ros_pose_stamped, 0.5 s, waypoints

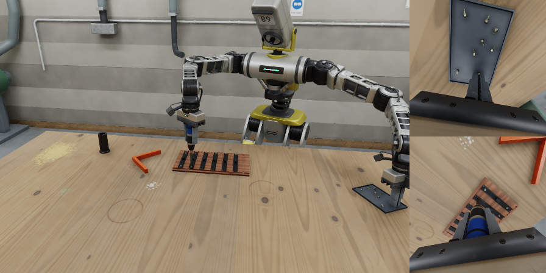R 588 -140 133, -1 0 -100, -26 -97 0, 32. L 443 579 16, 3 4 -100, -73 69 1, 3. Base. Camera 1491 454 623, -79 -46 -40, -51 86 1
right_pose: {position: {x: 0.5883, y: -0.1402, z: 0.1327}, orientation: {x: -0.992, y: 0.130, z: 0.003, w: 0.001}}
right_gripper: {position: 0.0315}
left_pose: {position: {x: 0.4433, y: 0.5793, z: 0.0156}, orientation: {x: -0.395, y: 0.918, z: 0.013, w: 0.024}}
left_gripper: {position: 0.0032}
base: {forward: 0.0000, left: 0.0000, turn_left: 0.000}

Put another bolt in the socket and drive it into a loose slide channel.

right_pose: {position: {x: 0.5882, y: -0.1404, z: 0.1336}, orientation: {x: -0.991, y: 0.131, z: 0.001, w: -0.001}}
right_gripper: {position: 0.0215}
left_pose: {position: {x: 0.4434, y: 0.5798, z: 0.0148}, orientation: {x: -0.395, y: 0.918, z: 0.014, w: 0.024}}
left_gripper: {position: 0.0002}
base: {forward: -0.0002, left: 0.0000, turn_left: 0.001}
